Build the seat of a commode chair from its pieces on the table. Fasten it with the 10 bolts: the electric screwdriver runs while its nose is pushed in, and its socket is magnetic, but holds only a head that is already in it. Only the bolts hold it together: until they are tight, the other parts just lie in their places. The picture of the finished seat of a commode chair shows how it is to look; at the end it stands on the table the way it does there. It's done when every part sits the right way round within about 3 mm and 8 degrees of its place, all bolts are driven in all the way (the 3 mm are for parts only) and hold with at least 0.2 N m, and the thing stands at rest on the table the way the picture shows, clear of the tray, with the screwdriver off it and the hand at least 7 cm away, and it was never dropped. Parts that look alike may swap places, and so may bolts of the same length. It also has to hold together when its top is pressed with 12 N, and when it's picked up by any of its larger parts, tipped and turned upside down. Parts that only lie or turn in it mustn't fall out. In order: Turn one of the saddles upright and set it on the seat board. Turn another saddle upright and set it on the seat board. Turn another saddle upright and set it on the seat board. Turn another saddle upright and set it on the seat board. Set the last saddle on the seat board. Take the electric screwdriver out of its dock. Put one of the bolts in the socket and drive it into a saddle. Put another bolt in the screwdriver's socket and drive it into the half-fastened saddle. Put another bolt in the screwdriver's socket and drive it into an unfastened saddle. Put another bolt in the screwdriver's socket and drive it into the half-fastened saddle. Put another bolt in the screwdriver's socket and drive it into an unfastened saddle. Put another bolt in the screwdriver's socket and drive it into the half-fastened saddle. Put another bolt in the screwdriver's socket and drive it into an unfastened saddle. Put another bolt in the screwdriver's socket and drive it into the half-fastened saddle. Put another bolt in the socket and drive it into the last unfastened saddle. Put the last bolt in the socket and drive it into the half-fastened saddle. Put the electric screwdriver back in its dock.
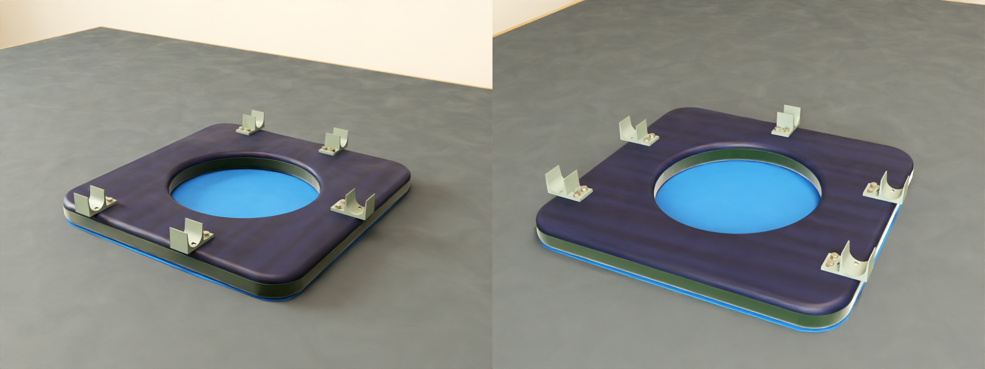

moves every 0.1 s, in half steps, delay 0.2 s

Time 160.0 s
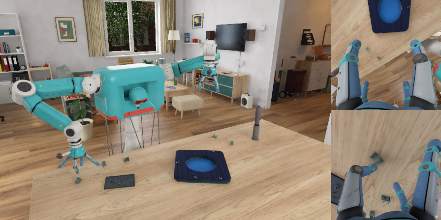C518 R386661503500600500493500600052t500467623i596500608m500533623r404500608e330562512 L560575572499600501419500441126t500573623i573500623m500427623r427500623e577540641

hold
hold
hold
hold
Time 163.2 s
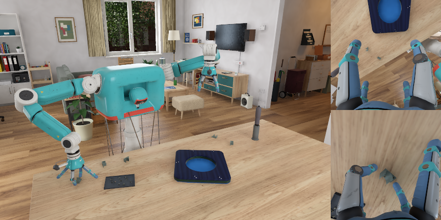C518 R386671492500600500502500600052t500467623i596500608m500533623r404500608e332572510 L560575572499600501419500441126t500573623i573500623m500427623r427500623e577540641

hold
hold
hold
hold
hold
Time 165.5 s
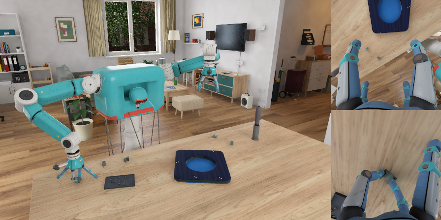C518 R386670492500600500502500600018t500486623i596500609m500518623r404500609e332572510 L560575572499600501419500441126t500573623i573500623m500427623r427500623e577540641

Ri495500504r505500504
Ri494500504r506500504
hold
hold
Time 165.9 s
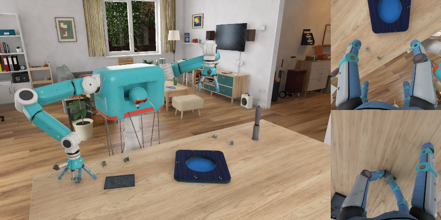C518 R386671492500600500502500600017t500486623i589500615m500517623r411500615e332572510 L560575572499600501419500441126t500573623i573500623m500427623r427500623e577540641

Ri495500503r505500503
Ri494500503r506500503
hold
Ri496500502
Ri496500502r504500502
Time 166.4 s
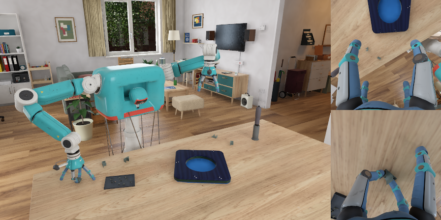C518 R386671492500600500502500600017t500486623i580500620m500517623r420500620e332572510 L560575572499600501419500441126t500573623i573500623m500427623r427500623e577540641

hold
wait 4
R498488501
R500466503
R507442502500502500500
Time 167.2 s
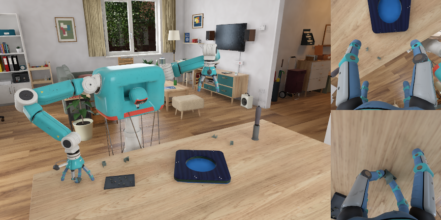C518 R386670492500600500502500600017t500486623i576500622m500517623r425500622e332571510 L560575572499600501419500441126t500573623i573500623m500427623r427500623e577540641

R521428505500508500500
R542428509500516500500
R568448514502524499500
R586470519502530499500
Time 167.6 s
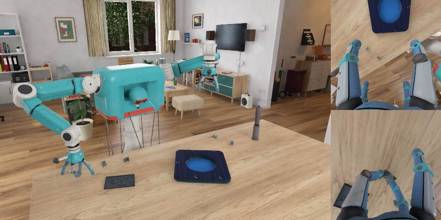C518 R390658493500600499506501600017t500486623i576500622m500517623r425500622e332564510 L560575572499600501419500441126t500573623i573500623m500427623r427500623e577540640

R594486523500534500500
R595494524500536500500
R595496521500536500500
R595496521500536500500
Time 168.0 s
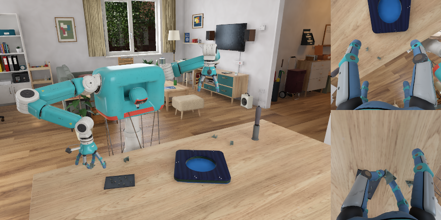C518 R409653497500600500529500596017t500486623i576500622m500517623r425500622e342578503 L560575572499600501419500441126t500573623i573500623m500427623r427500623e577540641

R595496524500534500500
R594496523500534500500
R595498521500536500500
R594498523500536500500
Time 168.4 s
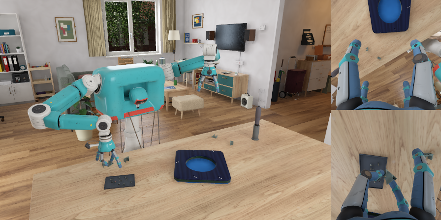C518 R427652501500600500551500586017t500486623i576500622m500517623r425500622e356589497 L560575572499600501419500441126t500573623i573500623m500427623r427500623e577540641

R595496524500534500500
R595496524499534498500
R595494524499536498500
R594494523500536500500
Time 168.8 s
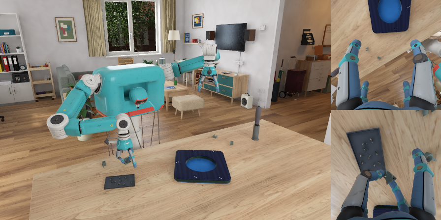C518 R449653506499600500572500569017t500486623i576500622m500517623r425500622e378600495 L560575572499600501419500441126t500573623i573500623m500427623r427500623e577540641

R594494523500534500500
R595496524499534498500
R595496524499534498500
R594496523500534500500
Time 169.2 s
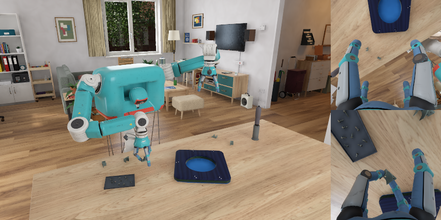C518 R470652511499600500588501547017t500486623i576500622m500517623r425500622e399605497 L561575572499600501419500441126t500573623i573500623m500427623r427500623e577540641

R595496521500536500500
R595498521499536498500
R595500524499534498500
R589504523499532498500
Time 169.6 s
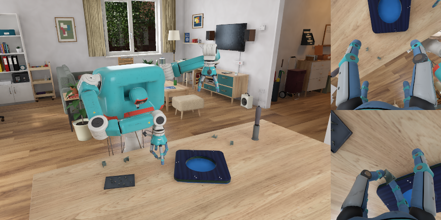C518 R494652517499600500598501518017t500486623i576500622m500517623r425500622e426604507 L561575572499600501419500441126t500573623i573500623m500427623r427500623e577540641

R577512520499528498500
R555518514499522498500
R529522506
R508524501499504498500
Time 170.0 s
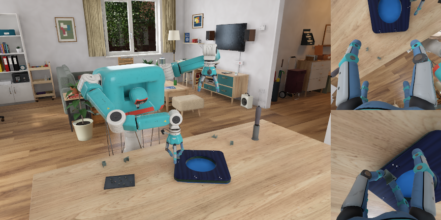C518 R511654521499600500600501498017t500486623i576500622m500517623r425500622e439602516 L561575572499600501419500441126t500573623i573500623m500427623r427500623e577540641

R500520500
R498512501
R498504501
hold
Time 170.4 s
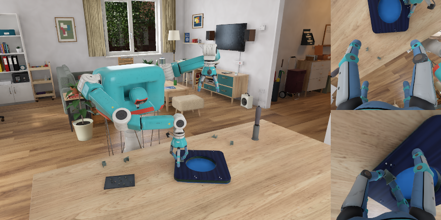C518 R515660521499600499600501492017t500486623i576500622m500517623r425500622e443602521 L560575572499600501419500441126t500573623i573500623m500427623r427500623e577540641

hold
hold
hold
hold
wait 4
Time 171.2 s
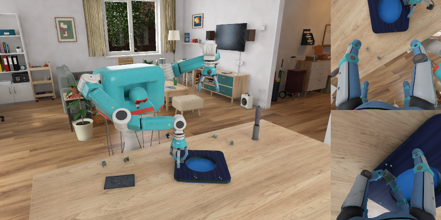C518 R515661521499600499600500492017t500486623i576500622m500517623r425500622e443602521 L561575572499600501419500441126t500573623i573500623m500427623r427500623e577540641

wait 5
R498498504
R494498509
R491500514
R487500517
R486502518
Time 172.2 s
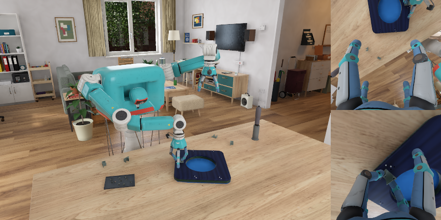C518 R515661522499600499600500492017t500486623i576500622m500517623r425500622e442603521 L561575572499600501419500441126t500573623i573500623m500427623r427500623e577540641

R486504518
R488506514
R493508508
R498508504
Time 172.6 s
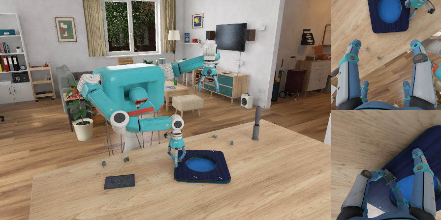C518 R512663526500600499600500492017t500486623i576500622m500517623r425500622e439606520 L561575572499600501419500441126t500573623i573500623m500427623r427500623e577540641

hold
hold
hold
hold
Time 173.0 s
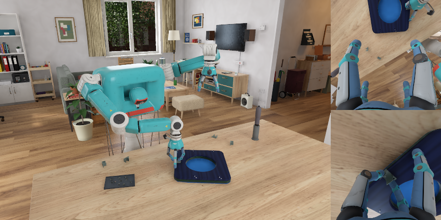C518 R511664527499600499600500492017t500486623i576500622m500517623r425500622e439607521 L561575572499600501419500441126t500573623i573500623m500427623r427500623e577540641

hold
Rt500506497m500491496
Rt500503499m500496499
Rt500499500m500501500
Rt500498500m500502500
Rt500497500m500503500
Rt500496500m500504500
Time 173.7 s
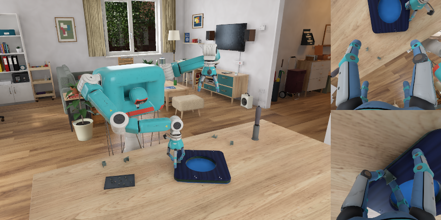C518 R511664527500600499600500492020t500485623i576500622m500518623r425500622e439607521 L561575572499600501419500441126t500573623i573500623m500427623r427500623e577540641

Rt500491500i509500495m500508500r491500495
Rt500492500i512500493m500505500r488500494
Rt500494500i516500490r486500491
Ri512500492m500501500r489500492
Ri509500493r492500493
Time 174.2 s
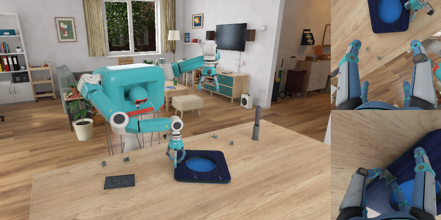C518 R511664527500600499600500492035t500476623i584500618m500525623r415500618e439607521 L561575572499600501419500441126t500573623i573500623m500427623r427500623e577540641

Ri506500495r492500493
hold
hold
Rr494500495
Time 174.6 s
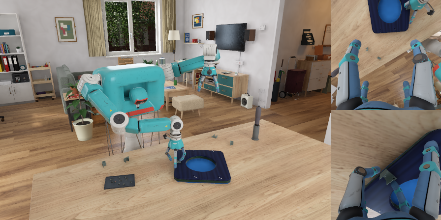C518 R511664527500600499600500492037t500475623i594500610m500525623r410500614e439607521 L561575572499600501419500441126t500573623i573500623m500427623r427500623e577540641

Rr497500497
Rr497500497
Rr498500498
Rr497500497
hold
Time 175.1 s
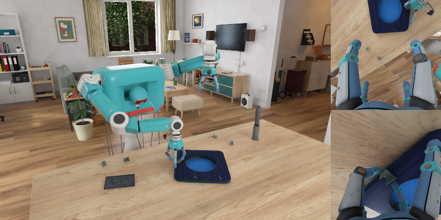C518 R511664527500600499600500492037t500475623i596500609m500525623r406500611e439607521 L561575572499600501419500441126t500573623i573500623m500427623r427500623e577540641

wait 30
Li502500499r498500499
Li508500496r492500496
Li514500492r486500492
Li519500488r481500488
Li515500491r485500491
Li511500492r489500492
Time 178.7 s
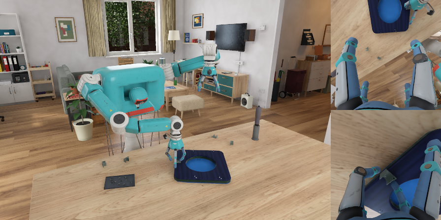C518 R511664527500600499600500492037t500475623i596500609m500525623r406500611e439607521 L561575572499600501419500441126t500573623i582500619m500427623r418500619e577540641

hold
Li503500497r497500497
hold
hold
